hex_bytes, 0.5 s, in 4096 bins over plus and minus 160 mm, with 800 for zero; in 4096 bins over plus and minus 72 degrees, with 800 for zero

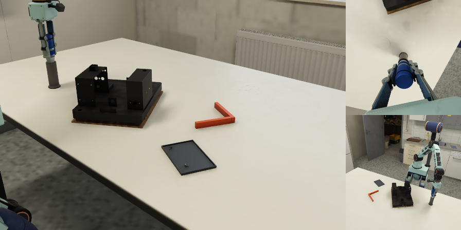R -472 367 1377, 0 100 0, -18 0 -98, 36. Base. Camera 514, 0 42 91, 100 0 0

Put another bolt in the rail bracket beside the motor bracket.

7FF7F78158057F87FF947800800800
